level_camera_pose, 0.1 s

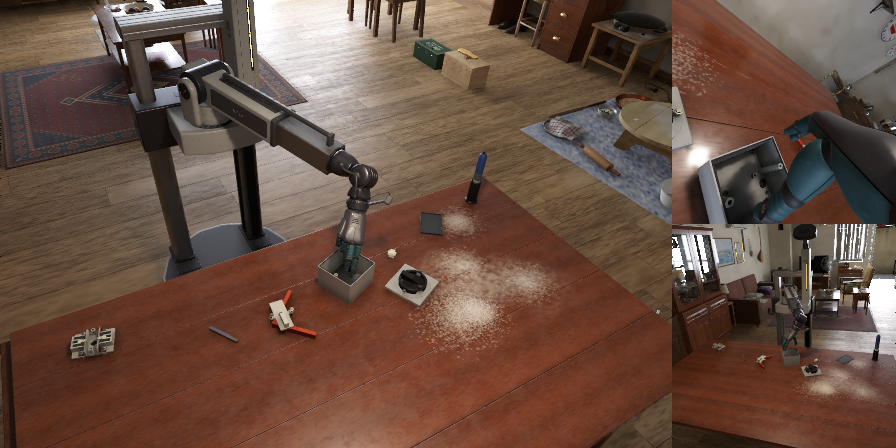R 82 1013 1024, -13 99 3, -12 2 -99, 93, tips 15 -10 122, 24 103 119, 6 105 123, -9 31 78, -18 32 70. Base. Camera 1919, 2 66 75, 100 -3 0
R520753506487599503488502401093t500500500i500500500m500500500r500500500l500500500 B500500500

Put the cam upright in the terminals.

R521753506i499500500m499494500r500500499
